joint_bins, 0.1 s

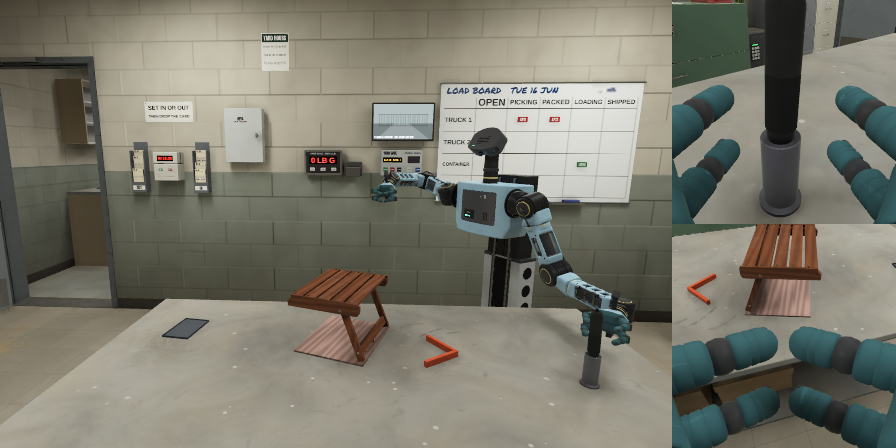R joints 66 112 -57 130 149 -33 41, 442 -271 410, 66 67 -34, 71 -71 -1, 5, tips 19 -11 109, 19 10 109, -19 10 109, -19 -10 109. L joints -12 16 71 78 107 -55 -1, 326 688 134, 96 28 0, 28 -96 0, 56, tips 19 36 131, 19 -36 131, -19 -36 132, -19 36 131. Torso joints 690. Base. Camera 1450 1297 625, -43 -88 -18, -90 44 0

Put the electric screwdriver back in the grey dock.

128 128 128 128 128 128 128 10 128 128 128 128 128 128 128 128 128 128 128 128 125 128 129 136 126 130 136 128 128 128 128 128 128 128 128 128 128 128 128 128 128 128 128 128
